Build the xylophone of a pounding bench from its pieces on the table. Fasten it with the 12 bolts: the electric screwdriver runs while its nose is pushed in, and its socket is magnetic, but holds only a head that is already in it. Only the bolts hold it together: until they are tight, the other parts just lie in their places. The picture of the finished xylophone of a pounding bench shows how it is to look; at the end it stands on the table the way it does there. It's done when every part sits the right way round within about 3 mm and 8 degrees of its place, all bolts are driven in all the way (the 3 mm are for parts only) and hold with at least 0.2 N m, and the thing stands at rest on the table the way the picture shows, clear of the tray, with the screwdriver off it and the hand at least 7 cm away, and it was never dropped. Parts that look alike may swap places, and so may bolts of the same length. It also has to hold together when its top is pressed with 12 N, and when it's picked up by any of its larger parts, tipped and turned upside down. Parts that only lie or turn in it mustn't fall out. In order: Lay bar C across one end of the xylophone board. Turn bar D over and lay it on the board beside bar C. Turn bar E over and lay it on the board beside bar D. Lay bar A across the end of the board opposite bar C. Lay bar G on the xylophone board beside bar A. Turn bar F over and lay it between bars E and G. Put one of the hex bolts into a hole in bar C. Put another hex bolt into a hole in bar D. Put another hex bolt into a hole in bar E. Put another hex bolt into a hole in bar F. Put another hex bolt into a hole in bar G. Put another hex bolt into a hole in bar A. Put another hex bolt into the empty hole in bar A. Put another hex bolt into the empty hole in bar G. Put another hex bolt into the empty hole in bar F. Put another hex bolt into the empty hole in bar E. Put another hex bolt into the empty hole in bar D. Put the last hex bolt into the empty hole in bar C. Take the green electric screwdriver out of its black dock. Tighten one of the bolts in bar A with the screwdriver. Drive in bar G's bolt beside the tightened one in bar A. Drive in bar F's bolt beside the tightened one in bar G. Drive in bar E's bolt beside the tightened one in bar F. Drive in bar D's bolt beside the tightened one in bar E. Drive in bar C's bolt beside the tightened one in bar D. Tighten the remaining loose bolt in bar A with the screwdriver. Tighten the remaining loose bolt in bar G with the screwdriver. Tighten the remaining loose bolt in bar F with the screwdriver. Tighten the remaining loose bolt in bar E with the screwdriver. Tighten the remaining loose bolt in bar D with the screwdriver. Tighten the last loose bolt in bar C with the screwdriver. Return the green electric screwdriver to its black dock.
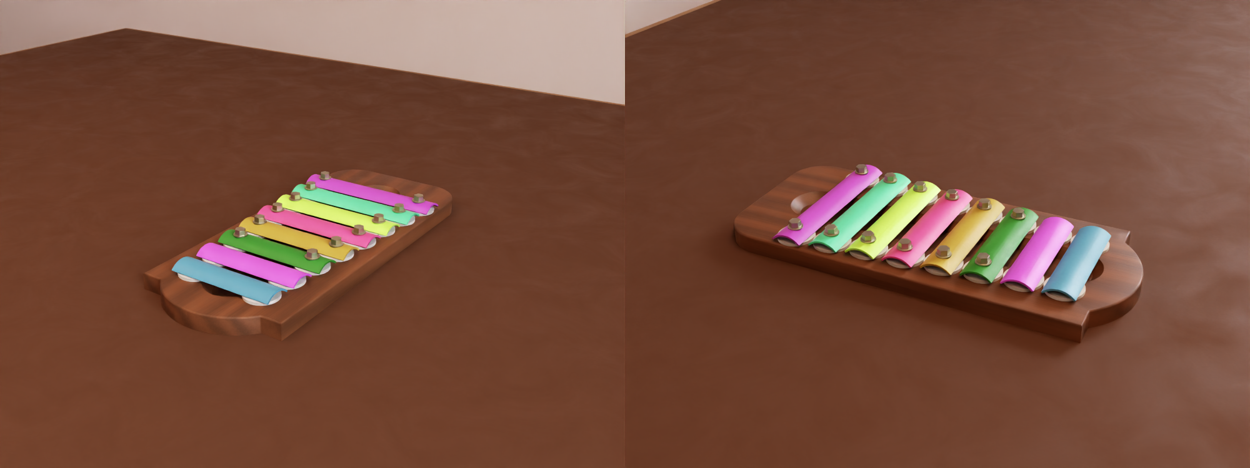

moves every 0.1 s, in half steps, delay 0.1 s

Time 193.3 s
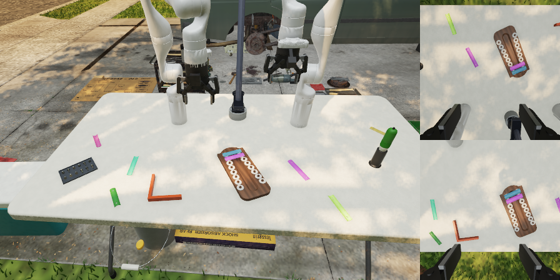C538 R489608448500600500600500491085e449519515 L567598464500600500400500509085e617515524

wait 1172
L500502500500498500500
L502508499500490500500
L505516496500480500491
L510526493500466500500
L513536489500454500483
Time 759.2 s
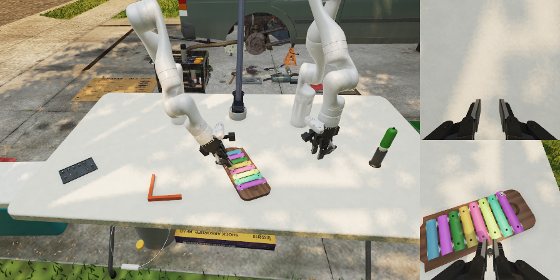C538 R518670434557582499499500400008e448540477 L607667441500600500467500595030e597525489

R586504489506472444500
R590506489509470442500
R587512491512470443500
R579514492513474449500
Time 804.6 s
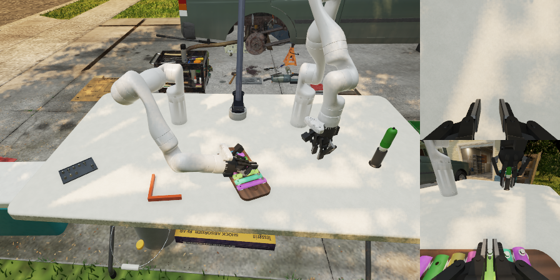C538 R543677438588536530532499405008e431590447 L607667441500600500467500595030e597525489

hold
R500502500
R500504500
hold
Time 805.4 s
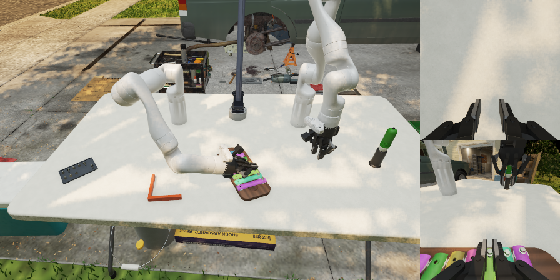C538 R543679438588536530532499405008e431592447 L607667441500600500467500595030e597525489

hold
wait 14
R500504500
hold
R500506500
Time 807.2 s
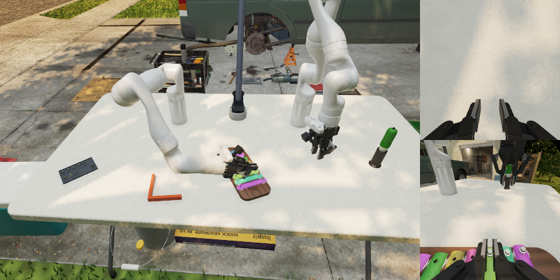C538 R543679438588536530532499405008e431592447 L607667441500600500467500595030e597525489

hold
R500504500
hold
R500502500
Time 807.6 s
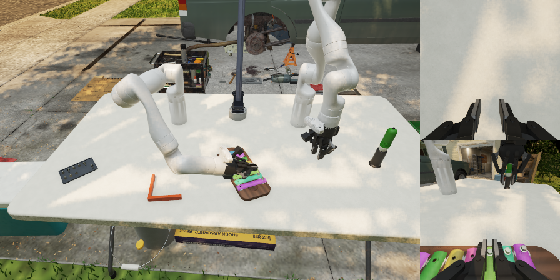C538 R543680438588536530532499405008e431593446 L607667441500600500467500595030e597525489

R500502500
hold
hold
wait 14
R500502500500502500507
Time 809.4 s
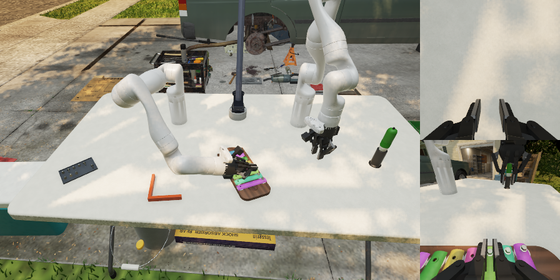C538 R543680438588536530532499405008e431593446 L607667441500600500467500595030e597525489

hold
R500502500500500500500
hold
hold
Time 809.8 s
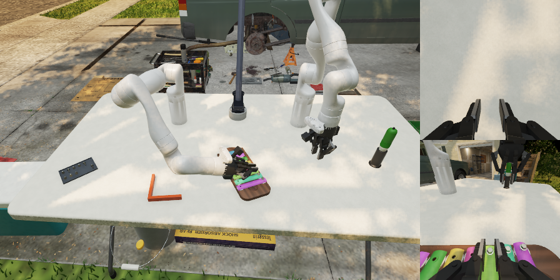C538 R543681438589536529531499405015e430593446 L607667441500600500467500595030e597525489

R502498499
hold
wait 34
R500496500
R498484501
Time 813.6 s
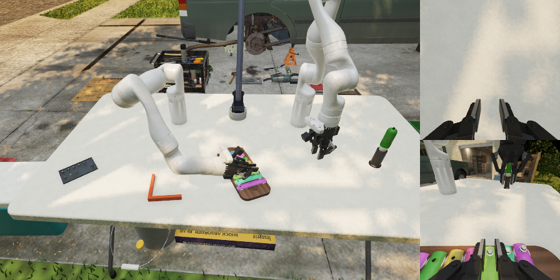C538 R543680438589536529532499405015e430593446 L607667441500600500467500595030e597525489

R489472501499502503500
R464466500497504508500
R438468501495508513500e473422536
R414472502495510518500
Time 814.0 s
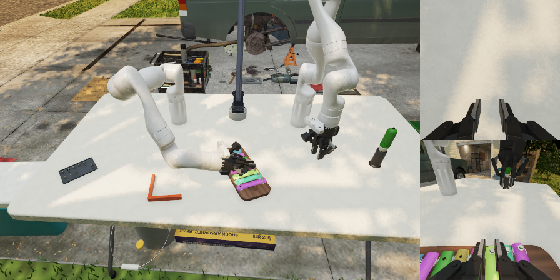C538 R538675438588540527530499405015e428587449 L607667441500600500467500595030e597525489

R403478503494512521500
R395484500494512523500
R396486502496512524503
R394490503496512524500
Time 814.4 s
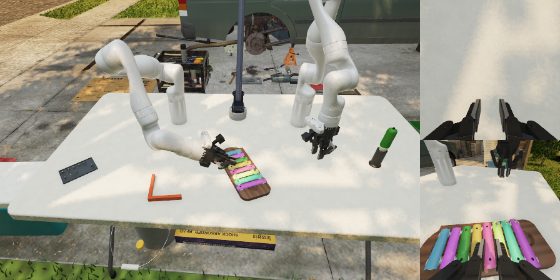C538 R521671438584552518522499403015e420568460 L607667441500600500467500595030e597525489

R394494503496512524500e492428560
R394498501496510524500
R394502501496510524496
R392504502497512526500
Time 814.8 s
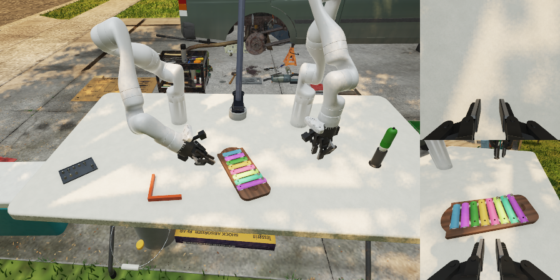C538 R499669439575566510514499401018e417553472 L607667441500600500467500595030e597525489

R394502503499512525500
R394502501499512525500
R394504503499512525500e516462537
R396502502501512524500
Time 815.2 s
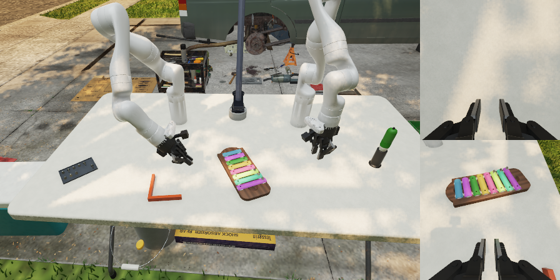C538 R473670439561579501503499400014e417544483 L607667441500600500467500595030e597525489

R397500504501512524500
R394502503502512526500
R393502504502512526500
R394502503503512525500
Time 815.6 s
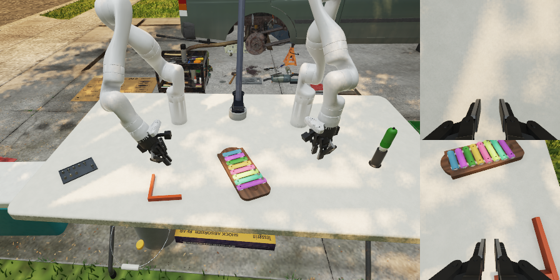C538 R454670440548588497495499400014e419537490 L607667441500600500467500595030e597525490

R393502504503514525500
R394500503503512525500
R392498502503512525500e519492502
R394498501505512524500
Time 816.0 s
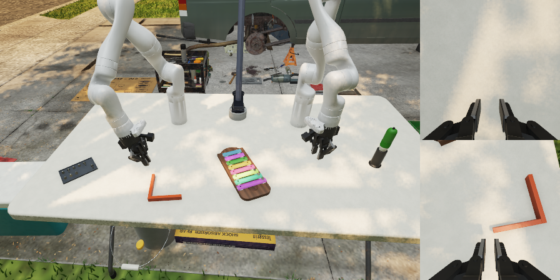C538 R428670441530595495485499401014e421534493 L607667441500600500467500595030e597525490

R394502503506512526503
R394504503506512526500
R393504504505514524500
R393502504507514523496
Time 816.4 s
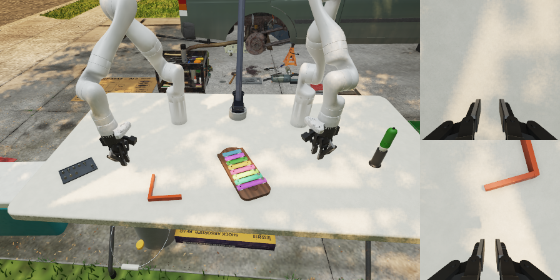C538 R406670441512599496476499403017e423534492 L607667441500600500467500595030e597525490

R394500503508512525500
R396500502509514522500
R396502502507516519500e497524466
R394502503505520515500
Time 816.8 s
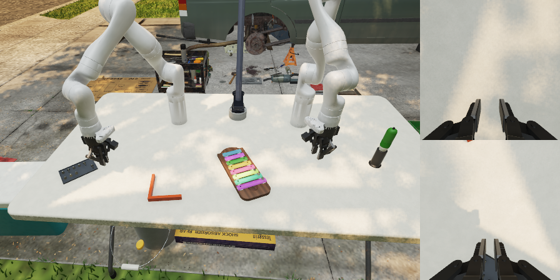C538 R386670442498600500467500405013e423537488 L607667441500600500467500595030e597525490

R396504502504524509500
R394510503503526505500
R397520504502526504500
R399528503502526504500
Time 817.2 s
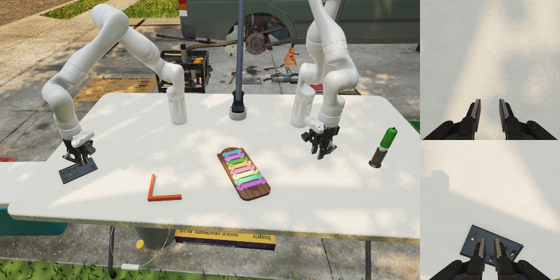C538 R361672443491599505450500413013e416544482 L607667441500600500467500595030e597525490

R403532503502526504500
R412530503501524502500
R425526501501520502500
R445520501501514502500
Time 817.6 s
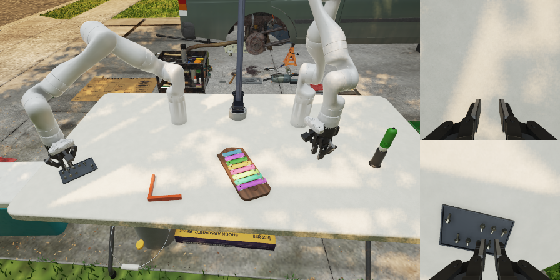C538 R342678444491599508435500424013e404556478 L607667441500600500467500595030e597525490

R467514501499510503500
R485506501
hold
hold
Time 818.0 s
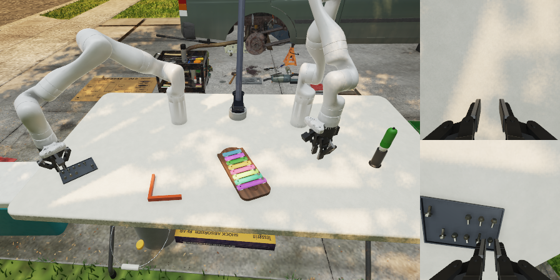C538 R335680444491599509431500428013e399562476 L607667441500600500467500595030e597525489

hold
R500500500
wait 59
R500502500
R500510500500504500500
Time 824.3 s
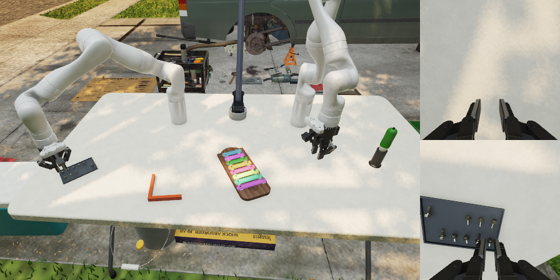C538 R335680444490599508431499428013e399562476 L607667441500600500467500595030e597525489

R500518500500506500500
R500522500502506499500
R500518500500506500500
R500514500
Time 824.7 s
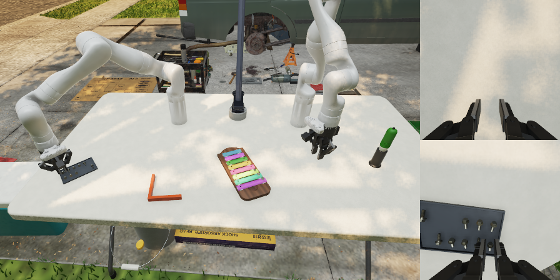C538 R335684444491599509428500430013e398564475 L607667441500600500467500595030e597525489

R501510502
R500506500
R500506500e502506495
R500506500
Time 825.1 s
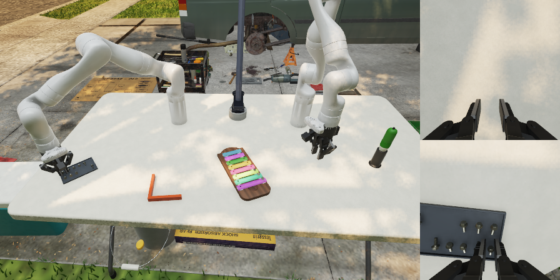C538 R336686444491599509427500431013e398565475 L607667441500600500467500595030e597525489

R500508500
R500506500
R502508499
R502508499500500500494
hold
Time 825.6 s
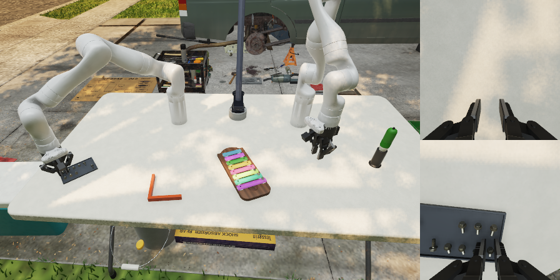C538 R335687444491599509427499431013e398565474 L607667441500600500467500595030e597525489

hold
hold
hold
R503506501501500497497
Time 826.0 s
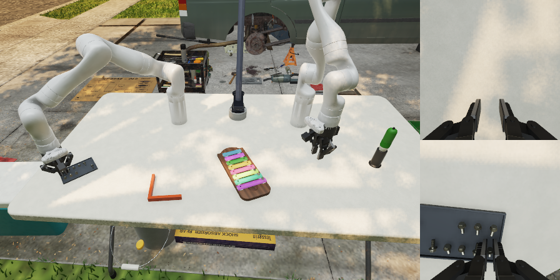C538 R335687444490599509427499431008e398566474 L607667441500600500467500595030e597525489

hold
hold
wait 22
R501506502500500500504
hold
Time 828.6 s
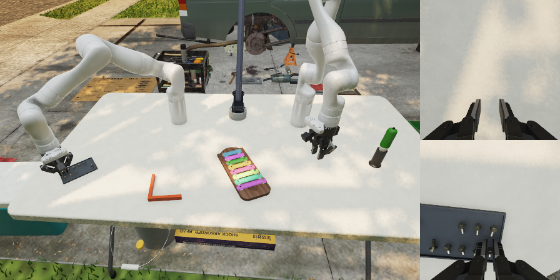C538 R335687444491599509427500431008e398566474 L607667441500600500467500595030e597525489

hold
hold
hold
hold
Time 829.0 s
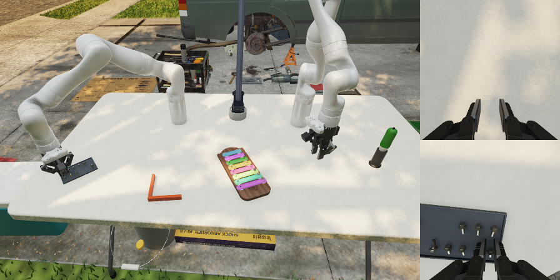C538 R336687444491599509427500431012e398566474 L607667441500600500467500595030e597525489

R500504500
R500500500
R500492500
R500480500
R498468501
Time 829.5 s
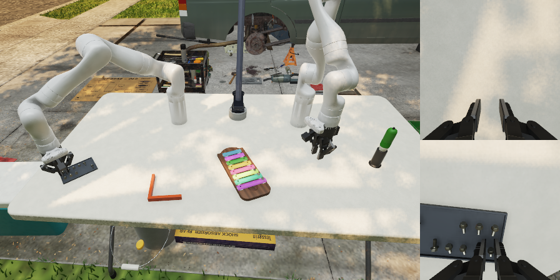C538 R336686444491599509427500431012e398566474 L607667441500600500467500595030e597525489

R497470499
R500478500
R502488499
hold
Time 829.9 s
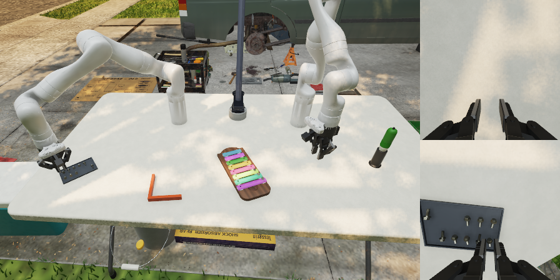C538 R335681444491599509427500431012e399563475 L607667441500600500467500595030e597525489

R500500500
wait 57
R501506502500496500500
R500514504500492500500
R500520504500490500500
